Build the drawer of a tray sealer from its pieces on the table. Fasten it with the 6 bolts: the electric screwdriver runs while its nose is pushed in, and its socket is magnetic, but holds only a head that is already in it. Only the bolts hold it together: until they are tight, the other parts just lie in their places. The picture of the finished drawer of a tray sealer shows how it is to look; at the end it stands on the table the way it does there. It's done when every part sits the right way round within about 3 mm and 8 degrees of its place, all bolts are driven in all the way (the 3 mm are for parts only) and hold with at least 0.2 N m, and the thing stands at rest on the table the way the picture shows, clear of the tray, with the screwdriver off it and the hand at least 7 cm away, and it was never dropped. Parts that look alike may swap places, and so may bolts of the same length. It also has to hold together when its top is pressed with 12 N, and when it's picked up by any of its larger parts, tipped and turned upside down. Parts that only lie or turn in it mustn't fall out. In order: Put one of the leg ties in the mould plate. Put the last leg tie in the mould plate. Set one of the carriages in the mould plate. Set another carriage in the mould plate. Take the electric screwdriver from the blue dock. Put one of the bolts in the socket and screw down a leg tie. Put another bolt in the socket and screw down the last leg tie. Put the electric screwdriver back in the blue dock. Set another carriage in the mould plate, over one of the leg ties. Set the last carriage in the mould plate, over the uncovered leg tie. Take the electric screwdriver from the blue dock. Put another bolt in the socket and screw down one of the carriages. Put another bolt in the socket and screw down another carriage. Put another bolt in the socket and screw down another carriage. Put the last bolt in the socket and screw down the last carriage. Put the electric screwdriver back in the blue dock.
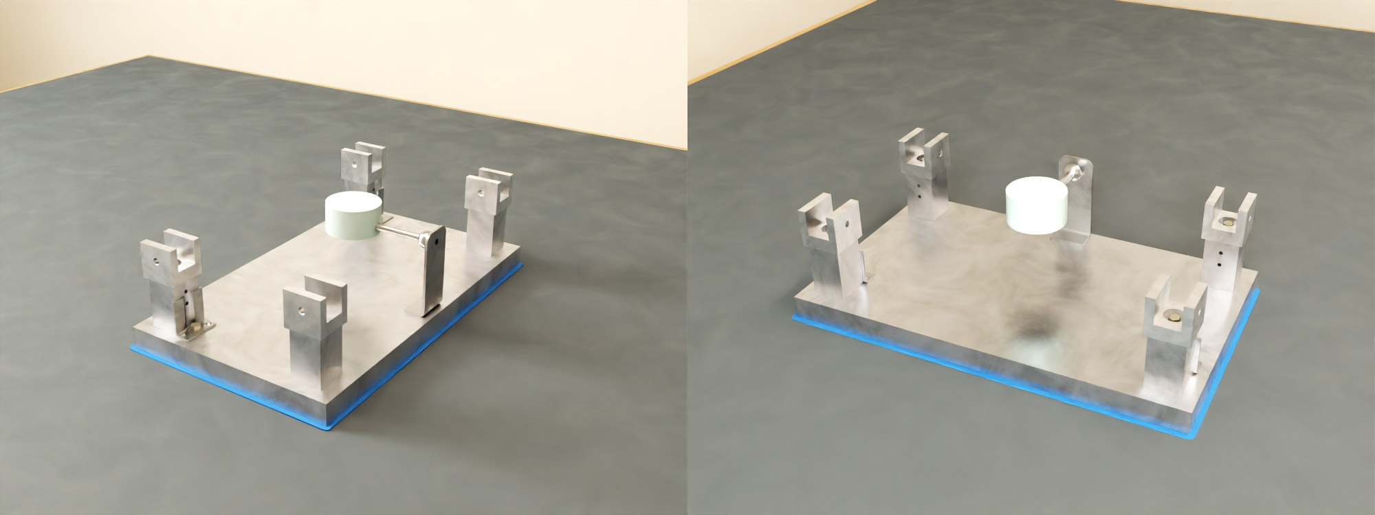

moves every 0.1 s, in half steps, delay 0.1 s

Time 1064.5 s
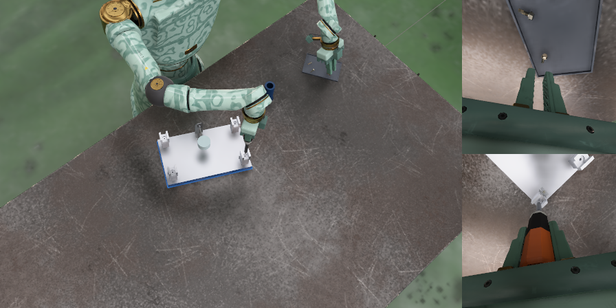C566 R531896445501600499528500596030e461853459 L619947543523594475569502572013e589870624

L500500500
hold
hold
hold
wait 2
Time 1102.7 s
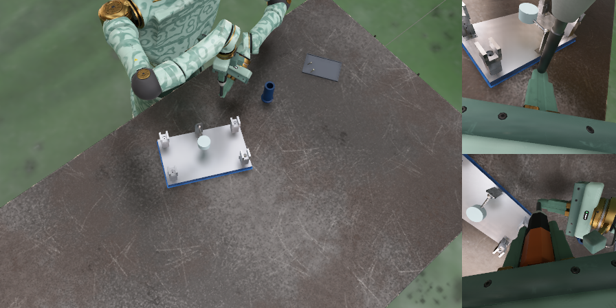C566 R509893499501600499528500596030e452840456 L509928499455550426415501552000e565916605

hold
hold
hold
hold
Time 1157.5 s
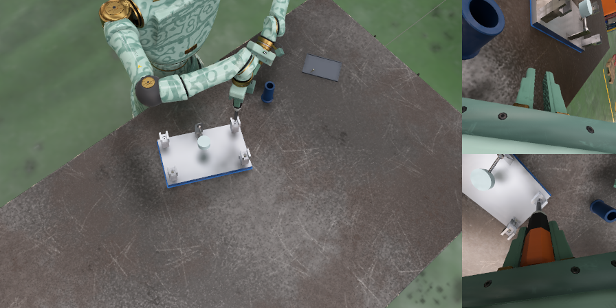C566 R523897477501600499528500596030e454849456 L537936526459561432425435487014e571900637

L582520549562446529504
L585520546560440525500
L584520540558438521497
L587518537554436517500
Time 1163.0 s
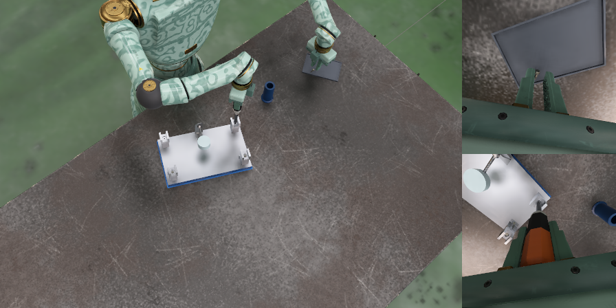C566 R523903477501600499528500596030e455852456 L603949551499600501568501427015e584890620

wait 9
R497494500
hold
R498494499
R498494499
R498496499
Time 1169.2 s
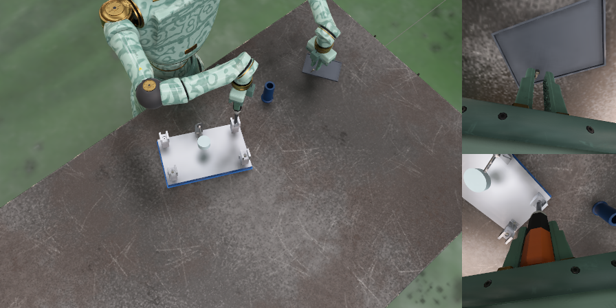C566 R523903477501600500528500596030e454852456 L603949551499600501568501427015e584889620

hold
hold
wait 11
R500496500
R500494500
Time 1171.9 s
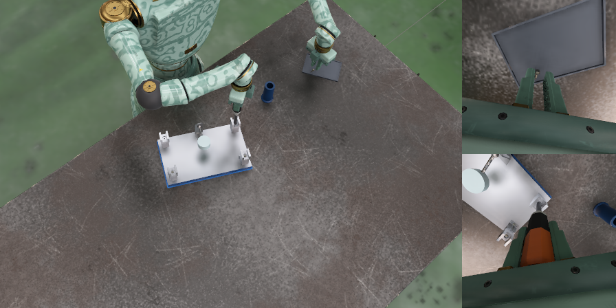C566 R523905477501600499528500596030e454853456 L603949551499600501568501427015e584889620

hold
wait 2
R500498500
hold
hold
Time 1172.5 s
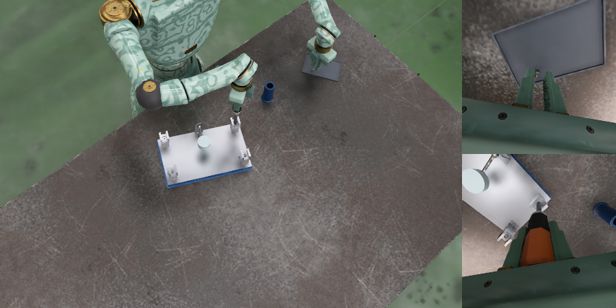C566 R523905477501600499528500596030e454853455 L603949551499600501568501427015e584890620

R499502502
R499506502
R499510502
hold
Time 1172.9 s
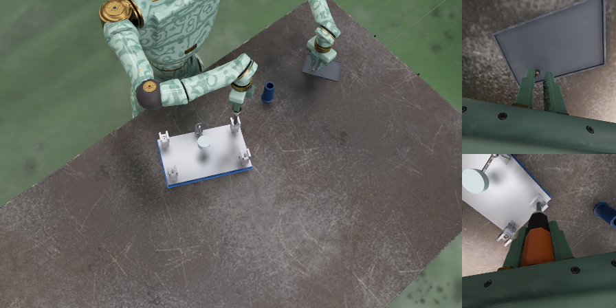C566 R523905477501600499528500596030e454853456 L603949551499600501568501427015e584889620

R500508500
R500508500
hold
R500510500
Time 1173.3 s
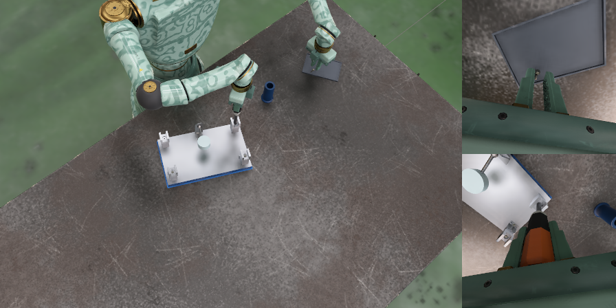C566 R523906477501600499528500596030e455854456 L603949551499600501568501427015e584890620

hold
hold
hold
R497510500
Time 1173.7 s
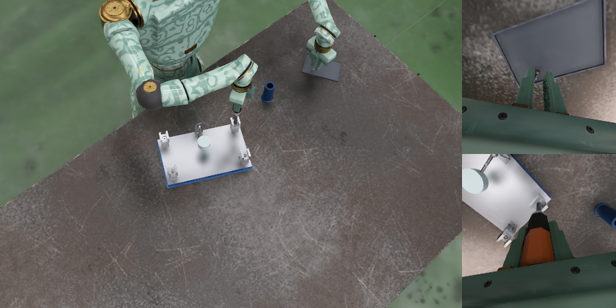C566 R523906477501600499528500596030e455854456 L603949551499600501568501427015e584890620

hold
R500510500
R500510500
hold
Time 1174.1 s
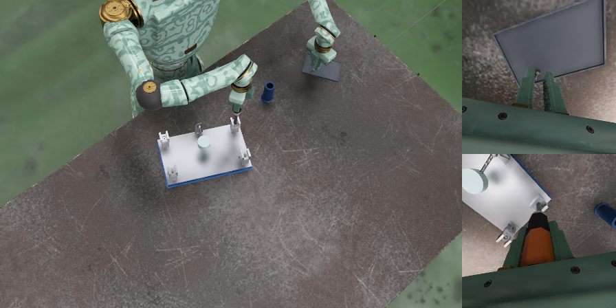C566 R523906477501600499528500596030e454854456 L603949551499600501568501427015e584890620

hold
R500510500
R500510500
hold
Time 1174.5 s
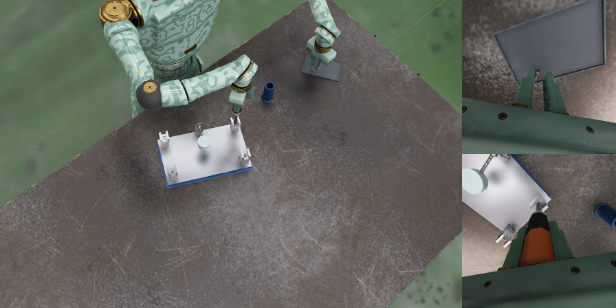C566 R523906477501600499528501596030e455854456 L603949551499600501568501427015e584890620

hold
R498512499
hold
hold
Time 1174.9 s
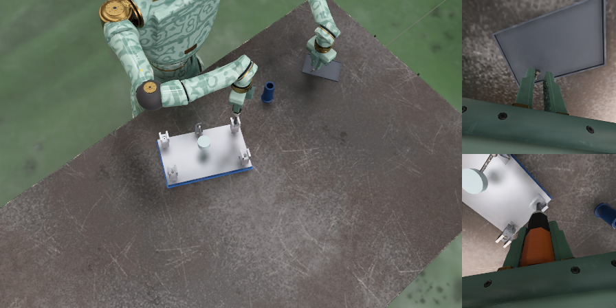C566 R523907477501600499528500596030e455854456 L603949551499600501568501427015e584889620

R500510500
hold
R499510502
hold
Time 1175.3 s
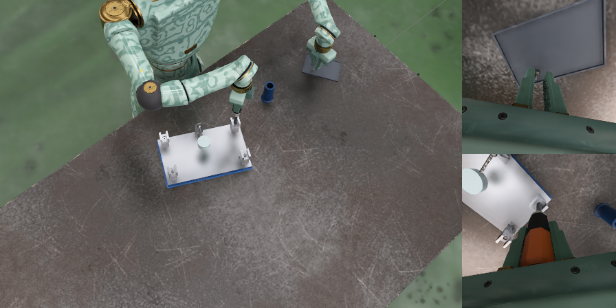C566 R523907477501600499528500596030e455854456 L603949551499600501568501427015e584890620

R500510500
R500512500
hold
hold
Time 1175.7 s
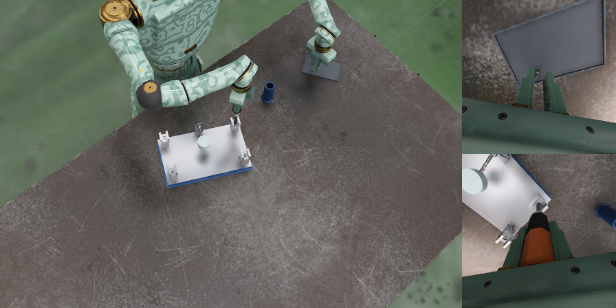C566 R523907477501600499528501596030e455854456 L603949551499600501568501427015e584889620

hold
hold
hold
hold
Re498430506
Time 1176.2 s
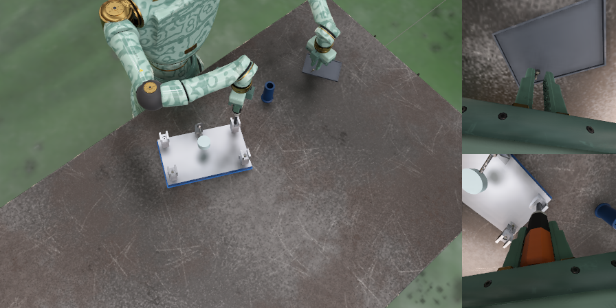C566 R523907477501600499528501596030e455854456 L603949551499600501568501427015e584890620

hold
hold
hold
hold
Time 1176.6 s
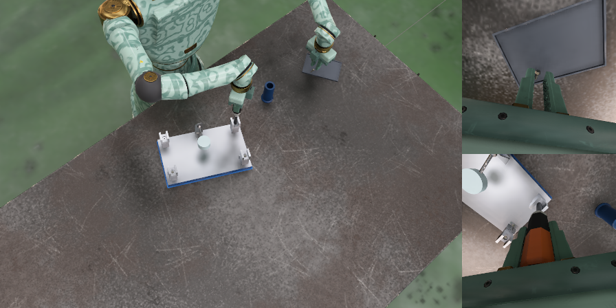C566 R523907477501600499528501596030e455845457 L603949551499600501568501427015e583889620

hold
hold
hold
hold
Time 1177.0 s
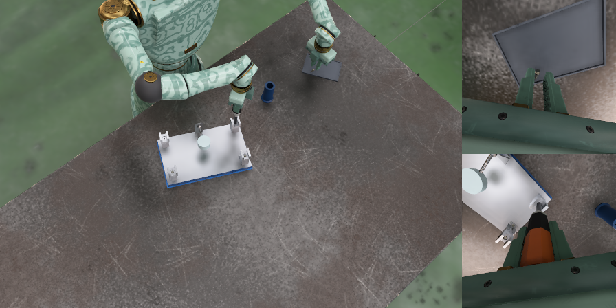C566 R523907477501600499528501596030e455845457 L603949551499600501568501427015e583889620

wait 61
R498510499
R498508499 L500504500
R498502499 L499510502
R497490500 L497514500e503498503
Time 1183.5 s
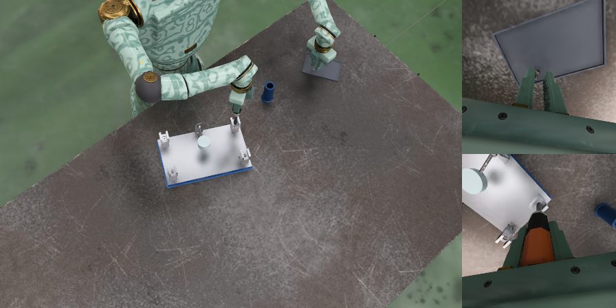C566 R523907477501600499528500596030e454845456 L603949551499600501568501427015e583889620

R497478500 L497516500
R499468502 L498516499
R500456503 L497512500498498499500
R500462503 L497510503
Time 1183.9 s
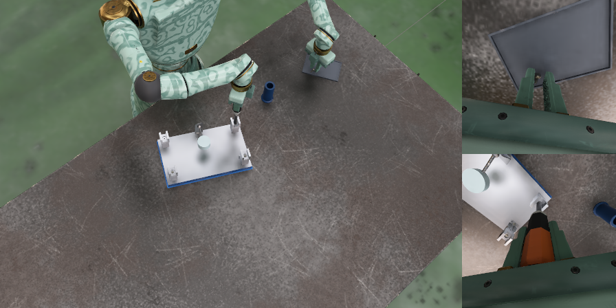C566 R523903477501600500528500596030e454842456 L603953551499600501568501427015e584890620

R500472500 L499508502500500500500
R500484497
L498502499
hold
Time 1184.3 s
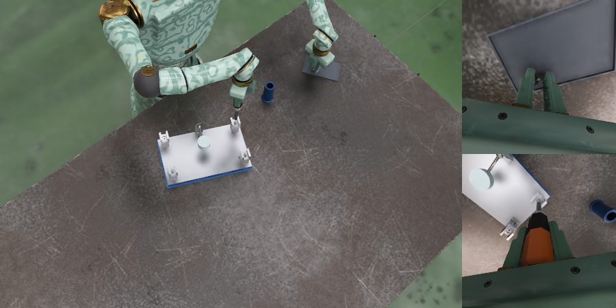C566 R523897477501600500528500596030e454839457 L603955551499600501569501427015e583891620

hold
R499498502 L499500502500500500485
hold
hold
hold
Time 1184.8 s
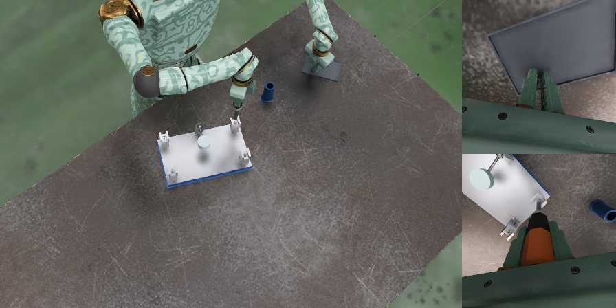C566 R523897477501600499528500596030e454839457 L603955551499600501569501427008e583891620

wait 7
L502496501
L503496505
L504496511
L504496517
L506498518
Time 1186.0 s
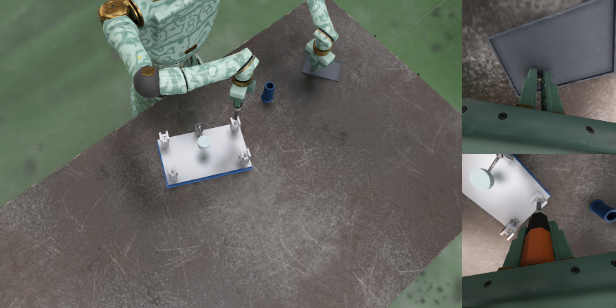C566 R523897477501600499528500596030e454839457 L603955552499600501569501427008e583890620

L504502517
L501504511
L499502507500500500515
L500500503500500500505
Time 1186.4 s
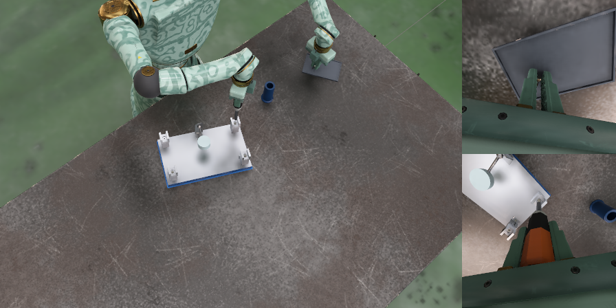C566 R523897477501600499528500596030e454839457 L604955555499600501569501427008e583889623

hold
hold
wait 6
L497498500
L497494500
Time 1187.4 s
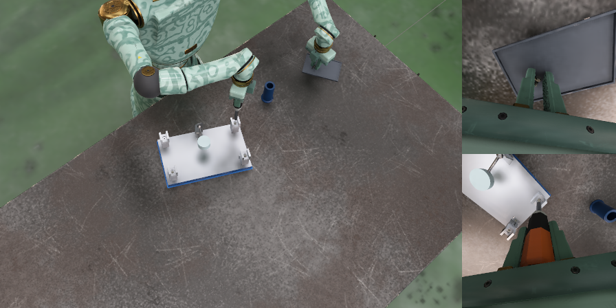C566 R523897477501600499528500596030e454839457 L604955555499600501569501427013e583889623

L497492500
L494486498
L490482494
L485480490
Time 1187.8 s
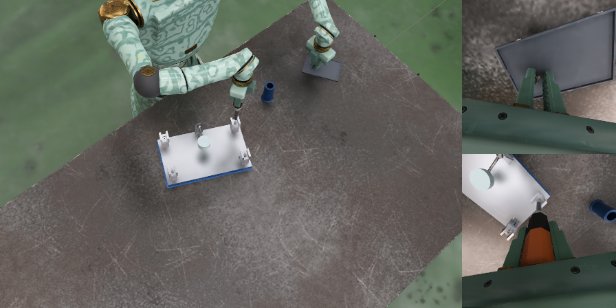C566 R523897477501600499528500596030e454839457 L604953555499600501569501427013e583889623

L483482489
L485486490
L490490494
hold
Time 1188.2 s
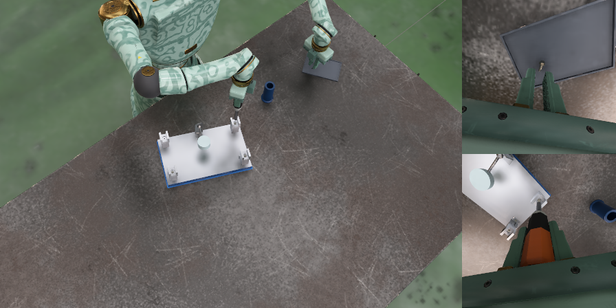C566 R523897477501600499528500596030e454839457 L601950553499600501569501427013e584888622

L498498499
hold
hold
hold
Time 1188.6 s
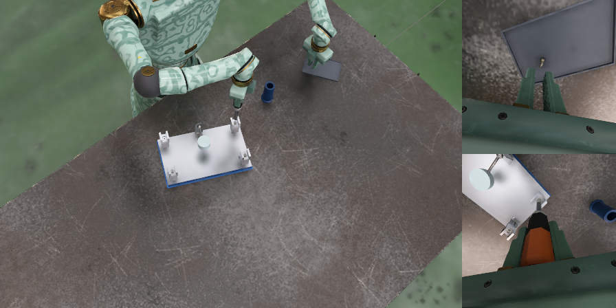C566 R523897477501600499528500596030e454839457 L600949552499600501569501427013e584888622

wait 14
L499502502
L502506501500502500500
L503510503500504500500
L502516501500506500500
L502518501
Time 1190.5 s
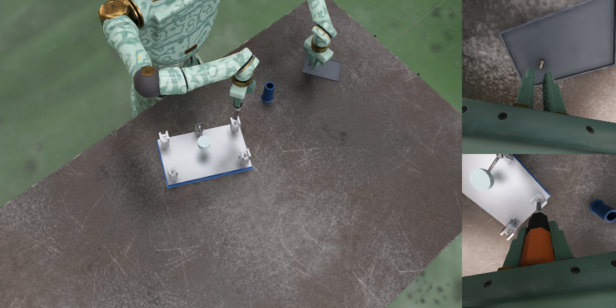C566 R523897477501600499528500596030e454839457 L601951552499600501567501426013e583889622

L500516500
L498510499
L500506500
L502504501
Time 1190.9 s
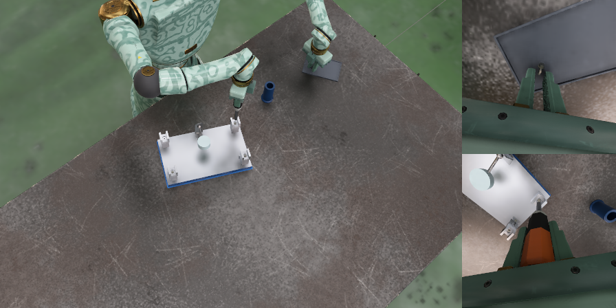C566 R523897477501600499528500596030e454839457 L601954552499600501566501425013e583890621

L500502503
hold
hold
L499500502500500500487
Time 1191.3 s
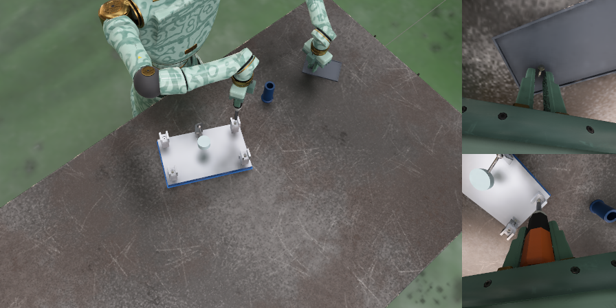C566 R523897477501600499528500596030e454839457 L601955552499600501566501425013e583890621

hold
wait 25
R499496502 L500498500
R496494507 L500492500498502499500
R491490513 L497486500497504500500
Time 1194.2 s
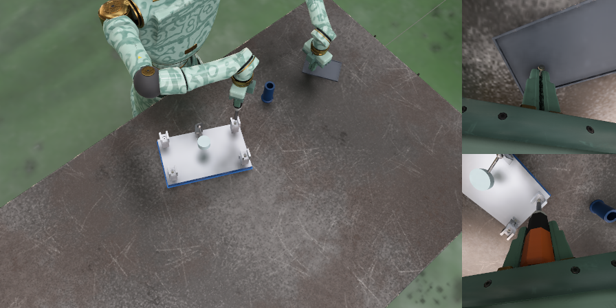C566 R523897477501600500528500596030e454839457 L601955552499600501566501425003e583890621

R488484524 L483478499495512503500
R484478534 L464472493490522505500
R478474544 L444472486482538506500
R474472552 L425476481475552508500
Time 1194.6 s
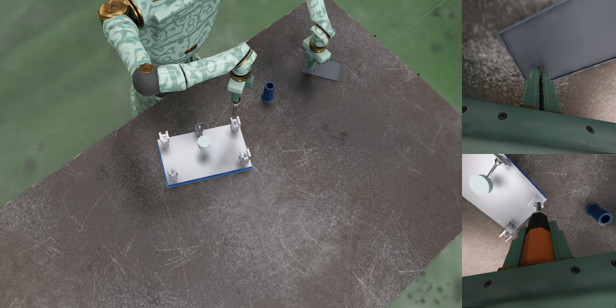C566 R521895482501600499528500596030e453836458 L597951551497600497559499420003e583889624

R473468553 L412478477468562507500
R476468550500500500500 L401482474464570506500
R478472544 L401482471459574502500
R479478537 L401484468456572499500
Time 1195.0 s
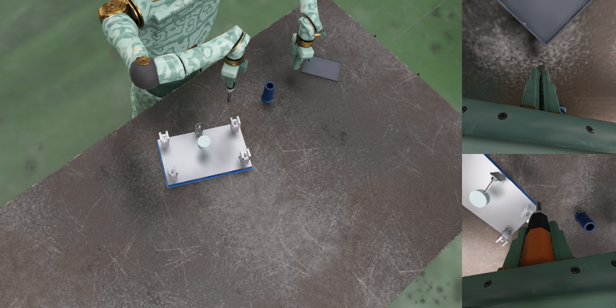C566 R515889492502600499528500596030e452829460 L580947546488597479520481404003e581888631

R482482527 L403484462453570494500
R489486519 L403484457450568491500
R494492510 L407480455446566486500
L414480456445562482500
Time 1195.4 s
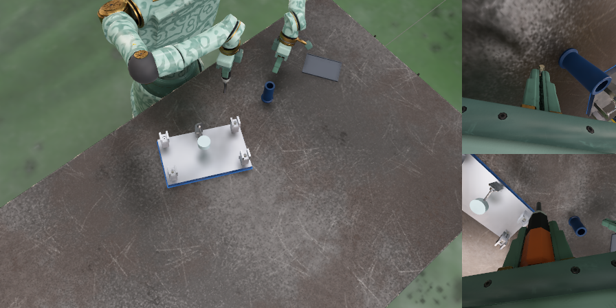C566 R512885499501600499528500596030e451825461 L557943537473585455464448423003e578891635

L415476454442560479500
L414474450441556476500
L418476446440552472500
L417478443438548468500e484540473
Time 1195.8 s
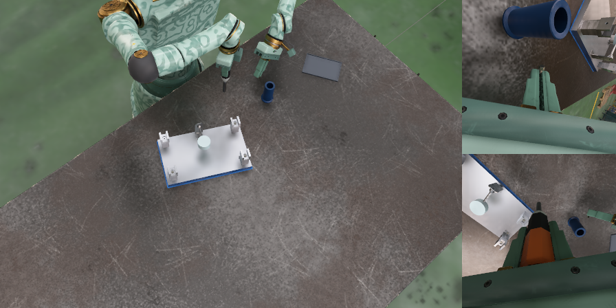C566 R512885499501600499528500596030e451825461 L541939528463570439433434465003e575896634

L420478440435544466500
L424476438433540464500
L429474435433534461500
L434474436433530461500
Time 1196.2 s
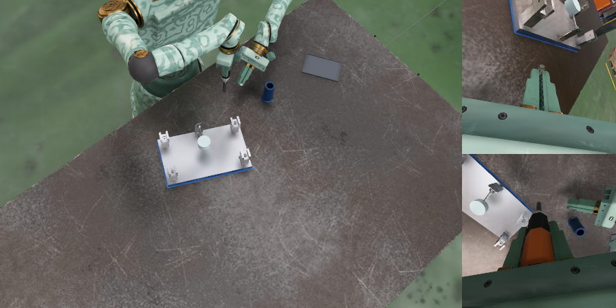C566 R512885499501600499528500596030e451825461 L524933514455548425416450519003e572905626

L443478444439524464500
L454482453448518469500
L466486466463512476500
L477490475475506484500
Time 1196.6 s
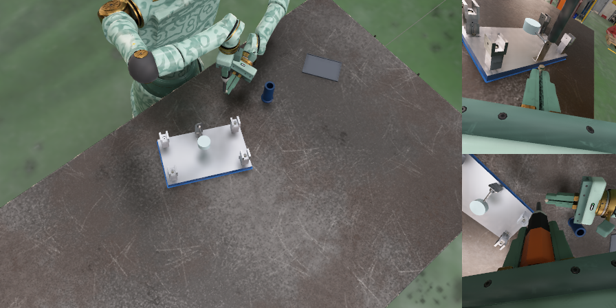C566 R512885499501600499528500596030e451825461 L511928501450523417414492550003e568912614

L488494487
hold
L499498502498500499500
hold
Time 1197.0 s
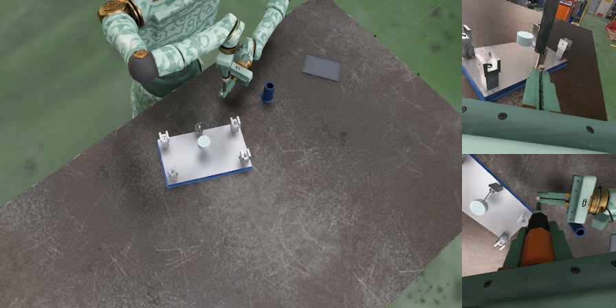C566 R512885499501600499528500596030e451825461 L509927498449519416414500552003e567913612

hold
L500500500
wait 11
R499498502
R495502503
R490508505
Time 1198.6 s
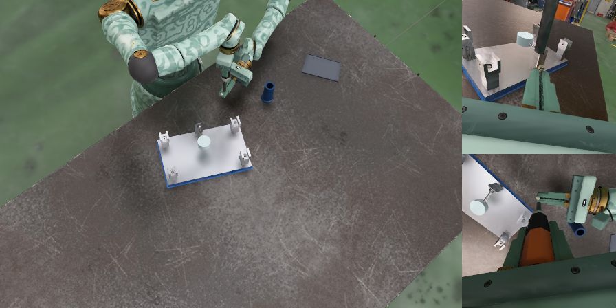C566 R512885499501600499528500596030e451825461 L509927498449519416414501552003e567913612

R489514504
R490516502
R493512502
R496506502 L499498502
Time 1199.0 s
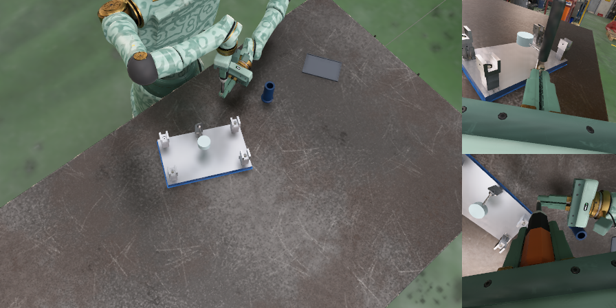C566 R510888499502600499528500596030e450826460 L509927498449519416414501552003e567913612

R499502502
hold
hold
hold
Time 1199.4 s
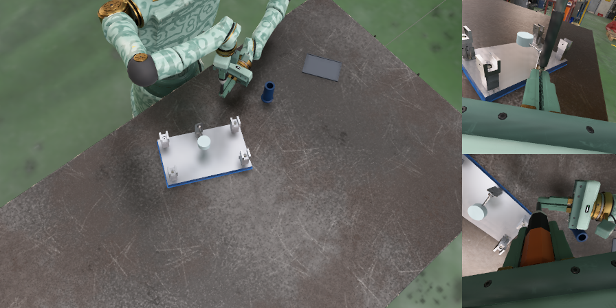C566 R510890500501600499528500596030e451827460 L509927498449519416414501552003e567913612

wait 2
R500498500
R500500500
R500504500
R499508502
R499510502
R499512502 L500496500499500502500
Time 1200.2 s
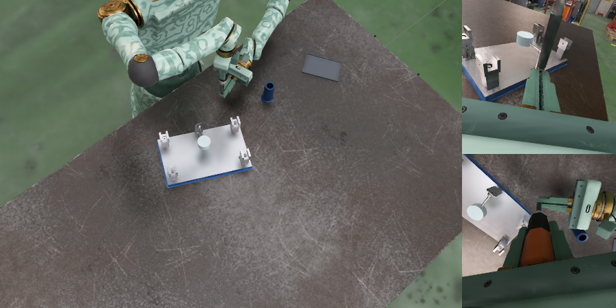C566 R510891499502600499528500596030e451828460 L509927498449520416414501552003e567913612

R500510500
R500508500
hold
hold
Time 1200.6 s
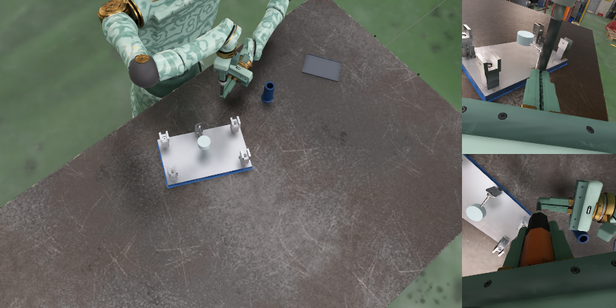C566 R510892499501600499528500596030e451829460 L509927498449519416414500552002e567913612

hold
hold
R499496502
R499494502
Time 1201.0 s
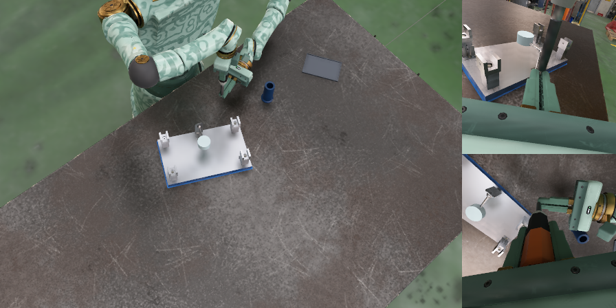C566 R510892499501600499528500596030e451829459 L509927498449519416414500552003e567913612

R499496502
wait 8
R499500502
hold
R499504502
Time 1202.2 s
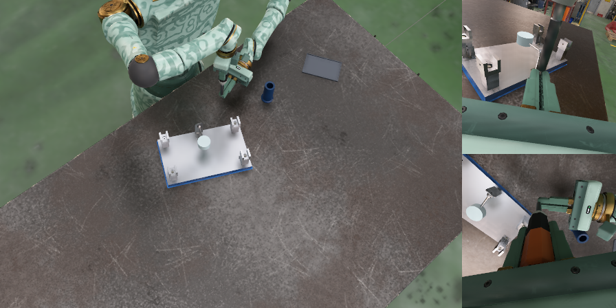C566 R510892500501600499528500596030e451828460 L509927498449519416414500552003e567913612

R499506502
R499508502
R497508500
R497508500
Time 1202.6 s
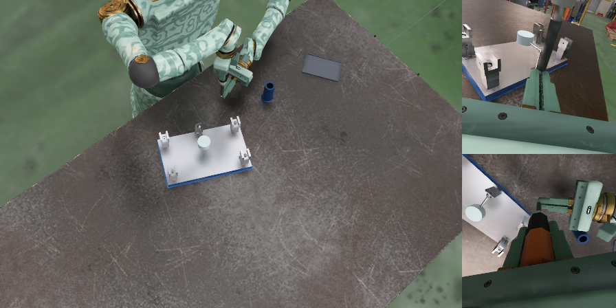C566 R510893500502600499528500596030e451829459 L509927498449520416414500552002e567913612

hold
hold
hold
R499498502
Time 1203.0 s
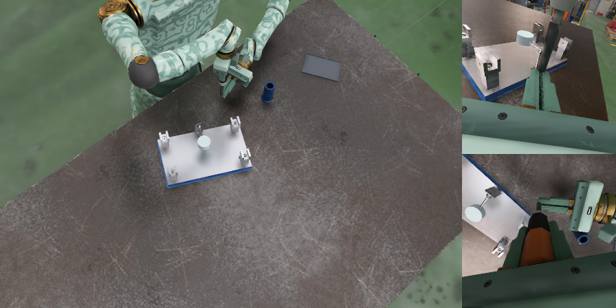C566 R510893499501600499528500596030e451829459 L509927498449520416414500552003e568913612

R499492502
R499490502
hold
hold
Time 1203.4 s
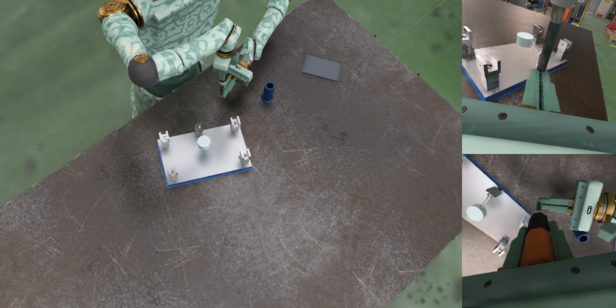C566 R510892499502600499528501596030e451828460 L509926498449519416414500552003e567913612

hold
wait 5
L499500502500500500515
L499500502500500500510
hold
